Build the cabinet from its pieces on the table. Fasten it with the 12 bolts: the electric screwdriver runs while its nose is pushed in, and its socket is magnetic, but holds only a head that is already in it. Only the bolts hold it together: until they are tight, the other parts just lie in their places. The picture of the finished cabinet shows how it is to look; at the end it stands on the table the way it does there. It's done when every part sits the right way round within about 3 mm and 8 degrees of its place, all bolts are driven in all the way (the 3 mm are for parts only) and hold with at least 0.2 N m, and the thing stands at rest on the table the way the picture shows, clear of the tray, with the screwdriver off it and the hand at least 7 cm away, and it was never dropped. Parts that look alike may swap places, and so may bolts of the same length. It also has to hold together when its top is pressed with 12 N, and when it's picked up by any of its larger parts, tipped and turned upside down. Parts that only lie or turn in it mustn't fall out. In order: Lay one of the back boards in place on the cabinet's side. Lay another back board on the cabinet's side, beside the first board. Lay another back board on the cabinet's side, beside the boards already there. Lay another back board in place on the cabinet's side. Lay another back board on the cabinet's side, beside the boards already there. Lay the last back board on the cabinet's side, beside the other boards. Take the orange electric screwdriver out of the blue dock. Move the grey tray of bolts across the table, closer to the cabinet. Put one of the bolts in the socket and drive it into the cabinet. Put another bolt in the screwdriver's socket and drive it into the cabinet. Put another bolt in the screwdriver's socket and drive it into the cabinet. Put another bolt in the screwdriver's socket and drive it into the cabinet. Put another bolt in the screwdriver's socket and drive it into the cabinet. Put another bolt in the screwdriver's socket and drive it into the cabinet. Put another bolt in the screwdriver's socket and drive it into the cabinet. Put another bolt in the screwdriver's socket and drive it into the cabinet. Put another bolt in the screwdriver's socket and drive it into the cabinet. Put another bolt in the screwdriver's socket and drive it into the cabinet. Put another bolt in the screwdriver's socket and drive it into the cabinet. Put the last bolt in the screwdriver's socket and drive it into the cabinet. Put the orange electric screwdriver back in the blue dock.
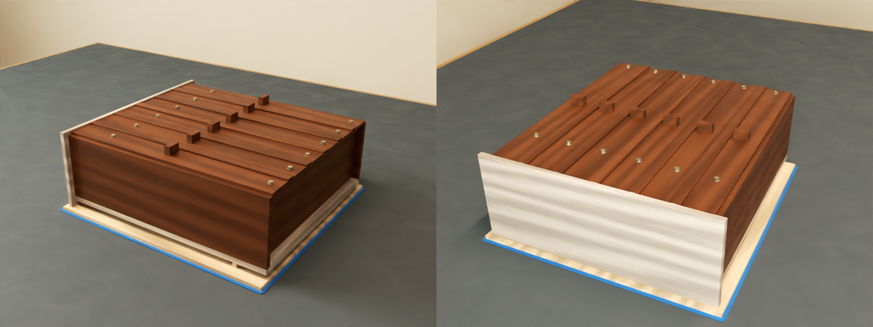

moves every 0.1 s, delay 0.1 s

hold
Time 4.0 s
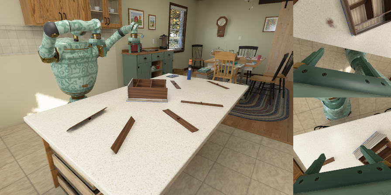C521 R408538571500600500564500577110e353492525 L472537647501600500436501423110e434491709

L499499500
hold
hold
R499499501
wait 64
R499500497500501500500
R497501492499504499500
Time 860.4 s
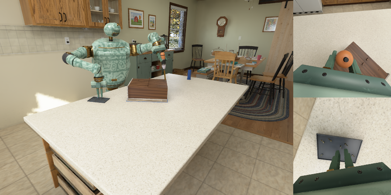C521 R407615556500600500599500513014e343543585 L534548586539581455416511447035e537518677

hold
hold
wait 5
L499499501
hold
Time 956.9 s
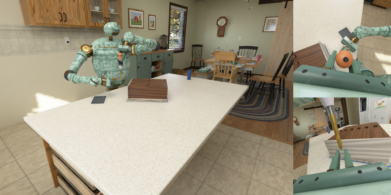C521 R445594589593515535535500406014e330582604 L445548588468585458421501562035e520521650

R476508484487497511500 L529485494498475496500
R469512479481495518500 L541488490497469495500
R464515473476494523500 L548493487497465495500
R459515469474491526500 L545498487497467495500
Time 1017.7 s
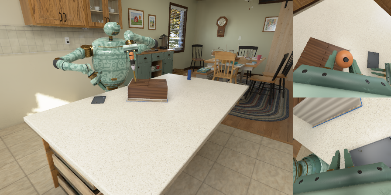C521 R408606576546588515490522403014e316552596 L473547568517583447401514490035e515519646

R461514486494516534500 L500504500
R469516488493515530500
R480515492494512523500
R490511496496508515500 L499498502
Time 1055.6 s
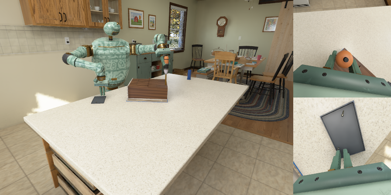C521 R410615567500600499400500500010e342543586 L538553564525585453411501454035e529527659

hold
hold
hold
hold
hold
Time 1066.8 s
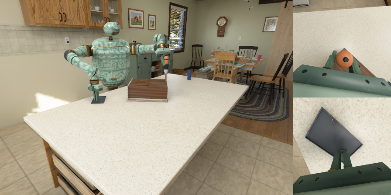C521 R402616545500600500586500449009e347537585 L538553564525585453411501455035e529527659

R497495495
hold
hold
hold
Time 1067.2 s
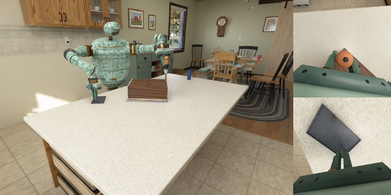C521 R401614544500600500586500449009e347536585 L538553564525585453411501455035e529527659

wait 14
R500501500500499500505
R500504500
R501508500500499500500
R501510500
R501510500500499500500
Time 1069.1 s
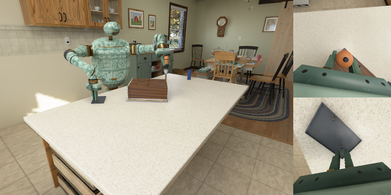C521 R401617544500600500587500450014e348538585 L538553564525585453411501455035e529527659

R501509500
R501506500500500500503
R500504500
R500503500500500500497
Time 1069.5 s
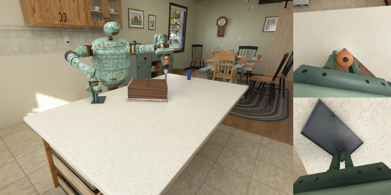C521 R401620544500600500587500451017e349540585 L538553564525585453411501455035e529527659

hold
R500501500500500500497
R500501500500500500497
R499501501500500500497
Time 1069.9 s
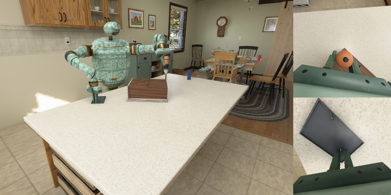C521 R401620544500600500587500451011e349540585 L538553564525585453411501455035e529527659

R499501501500500500497
R500501500
R500501500500500500497
hold
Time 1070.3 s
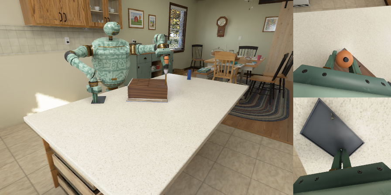C521 R401620544500600500587500451002e348540585 L538553564525585453411501455035e529527659

hold
hold
hold
hold
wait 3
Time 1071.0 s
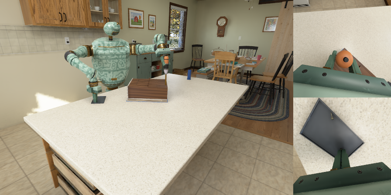C521 R401620544500600500587499451002e348540585 L538553564525585453411501455035e529527659

hold
hold
hold
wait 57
R501498500 L500502500501501501500
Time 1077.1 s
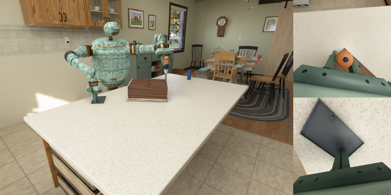C521 R401620544500600500587499451002e348540585 L538553564525585453411501455035e529527659

R501493501 L499496500501503501500
R505487505502502496500 L494488501500506501500
R512481513505506490500 L485481503500511501500
R520480523508510484500 L471476508500515502500
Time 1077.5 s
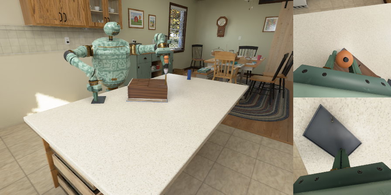C521 R404616546507600503585496447002e345538585 L536550564520585451407501463035e529526659

R527482532511513479500 L459482512500516501500
R534485538515515475500 L452491513500517500500
R537486540518515474500 L449496513500518500500
R537486541519515474500 L447499514500518500500
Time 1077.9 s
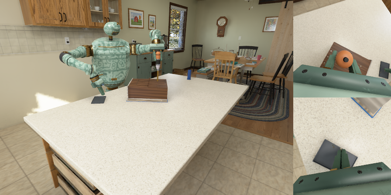C521 R418609561542589517568482429002e334544588 L516545569507585448401501487035e531525663

R537486542520514474500 L445500515500517500500
R537486542522513475500 L445500515500517500500
R538485542523511476500 L445499515500518500500
R536484539522510477500 L444499515500518501500
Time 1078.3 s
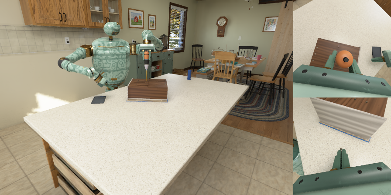C521 R434603578574561529546486413002e329558592 L493546575494585448401501513035e531526662

R530483532521508480500 L444499514500518500500
R522484523517506484500 L444498513500518500500
R514487514512504489500 L444496513500517500500
R507492508507502493500 L444497514500517501500
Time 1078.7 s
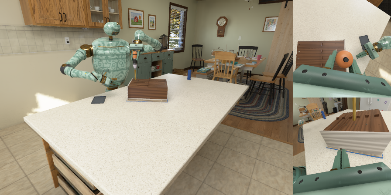C521 R444596588588534533536499407002e330569597 L469546581481585452407501538035e527525657

L446499514500518501500
L451502513500517500500
L459505511499515500500
L470507508500512500500
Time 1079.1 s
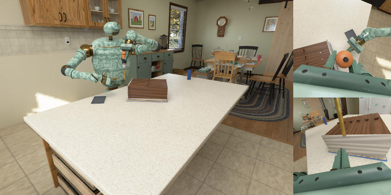C521 R445596589589531534535500406002e330570597 L448547587470585458420501559035e521526650

L484508505500508500500
L495506502500504500500
R500499501 L499502501500502501500
hold
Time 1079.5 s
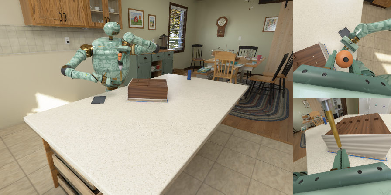C521 R445596589589531534535500406002e330570597 L444550588466585461425500566035e519528648

hold
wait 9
R500497501
R501495502
R501495502
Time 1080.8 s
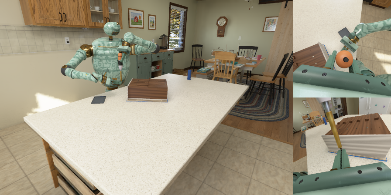C521 R445595589589531534535500406002e330570597 L444550588466585461425500566035e519528648

R500497501
R499498500
R498498500
R498498500
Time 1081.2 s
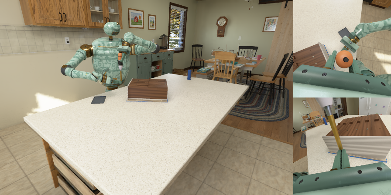C521 R445594589589531534535500406002e329569597 L444550588466585460425500566035e519528648

R498498500
R498498501
R498498502
R499498500501500498500
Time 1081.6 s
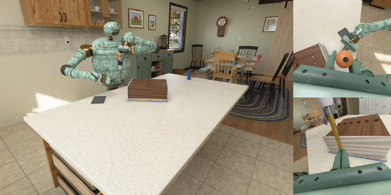C521 R445594589589531534535500406002e329569597 L444549588465585461425499566035e519529648

R500498498502500496500
R501499500502500493500
R502498502503500491500
R502498503504500491500
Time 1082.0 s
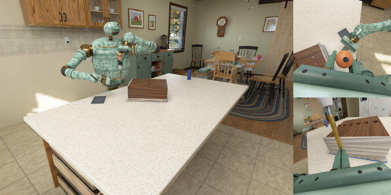C521 R445594589591524534535500406002e330574600 L444550588465585460425500566035e519529648

R502498502503500492500
R501496502502500495500
R502493501
R502492501
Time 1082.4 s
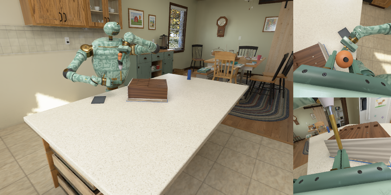C521 R446593590593515535535500406002e330578602 L444549588465585461425500566035e519528648

R501493501500500499500e499496497
hold
R500496501
hold
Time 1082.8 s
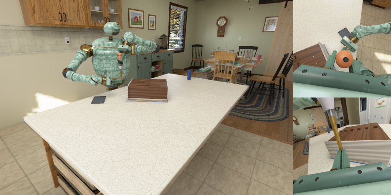C521 R446592589593514535535500406002e330577601 L444549588466585460425500566035e519528648

hold
R499499501
R499501500
R499501500
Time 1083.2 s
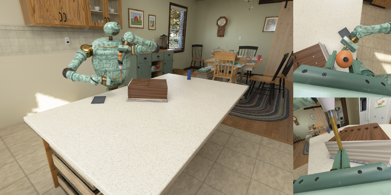C521 R446592590593515535535500406002e330577601 L444549588466585461424500566035e519528648

R499501500
hold
hold
hold
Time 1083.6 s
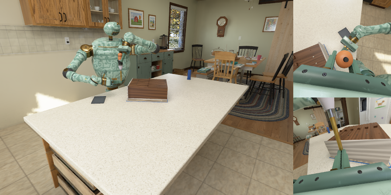C521 R446593589593514535535500406002e330577601 L444550588466585460425500566035e519528648

hold
hold
R499500501
R499502501
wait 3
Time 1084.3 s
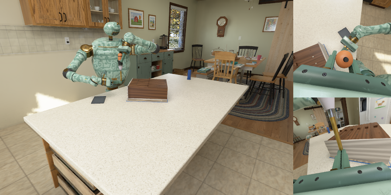C521 R446593589593514535535500406002e330578601 L444550588466585461425500566035e519529648

hold
hold
R500501501
hold
R500501501500500500512
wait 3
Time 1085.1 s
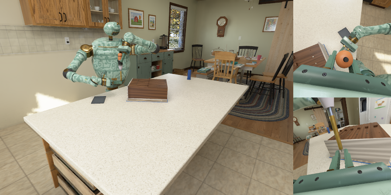C521 R446594589593514535535500406014e330578602 L444550588466585461425500566035e519528648

R499499500 L500498501
R497500500500500501500 L502495500499498500500
R494501498501501503500 L506491499499495499500
R490503496506502508500 L517487496499491499500
R486506493511504514500 L529484492499487499500
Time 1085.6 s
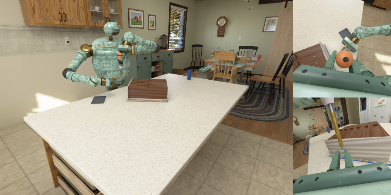C521 R444594589593516534534503406014e328576601 L446548587468585458422501562035e520526649

R485508490517507522500 L540487487498484499500
R484509488521510529500 L547491483498482499500
R484509488523513532500 L551495482498481499500
R484510488523516533500 L552496482498481498500
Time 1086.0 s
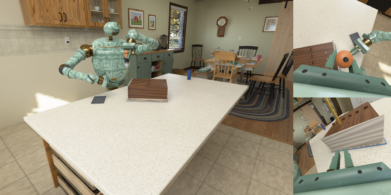C521 R437598584587539531516538409014e325562595 L464543580481584450409503541035e525523655

R484510488522519532500 L552497482498481498500
R483509487521522532500 L552497481498481498500
R483508487519524531500 L553498481498481498500
R483507487517527530500 L554499481498480497500
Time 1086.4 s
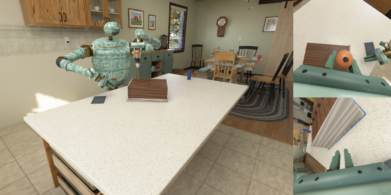C521 R430603579570567525466562429014e327546590 L487543571498583445401506513035e527523658

R483508487514529530500e517465492 L553499481498480497500
R482508486512531529500 L553499480499481498500
R482507487510532528500 L551499479499481498500
R482507488508533527500 L549500478499481497500
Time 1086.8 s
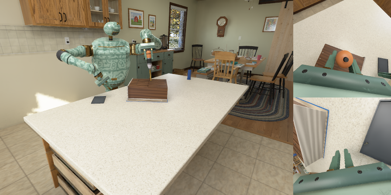C521 R423606573546587516419549468014e334533587 L510543562516583446402509484035e525522655

R484508489505535525500 L545500479499483497500
R486510491502535524500 L538502482499485497500
R490511495499533522500 L526506489499489498500
R493511497498530519500 L515508495499494499500
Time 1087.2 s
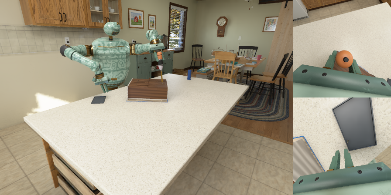C521 R416610568517598506403516518014e346526586 L529545553532581451409512461035e519522649

R496509500498522513500 L507507499499497499500
R498506501498514508500 L501504500
R499503501499507504500
L498499501
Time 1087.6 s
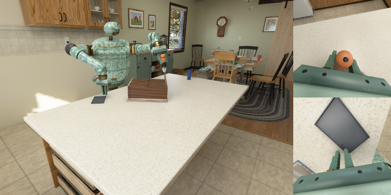C521 R414614567500600501411500546014e353526586 L532548552534581452411512457035e519523648

hold
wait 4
R499499501
hold
hold
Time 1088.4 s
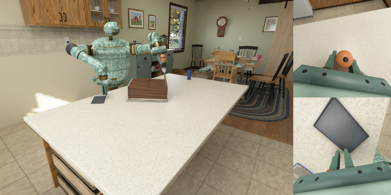C521 R414614567500600501411500547014e353526586 L532548552534581452411512457035e519524648

hold
L500498502
hold
L500499503
L500501502
L500503501
